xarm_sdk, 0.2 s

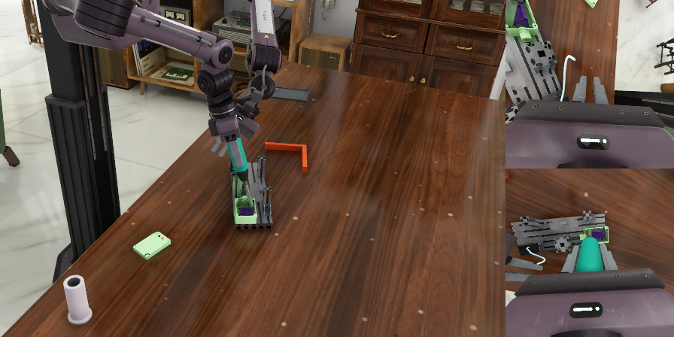R 495 -175 172, 32 -1 -95, 41 -90 15, 36. L 397 -73 114, -35 -57 -74, -90 0 43, 12. Base. Camera 899 -1228 873, -28 79 -54, 93 35 4
right.set_servo_cartesian([494.6, -174.6, 171.9, 171.1, -16.3, 26.8])
right.set_gripper_position(279)
left.set_servo_cartesian([397.3, -72.8, 113.8, 150.0, -30.8, -73.4])
left.set_gripper_position(93)
base.move(0.0, 0.0, 0.0)

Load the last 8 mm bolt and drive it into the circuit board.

right.set_servo_cartesian([494.0, -174.5, 174.0, 171.1, -15.9, 26.8])
right.set_gripper_position(203)
left.set_servo_cartesian([397.1, -72.9, 113.9, 149.9, -30.8, -73.4])
base.move(-0.1, 0.0, 0.0)
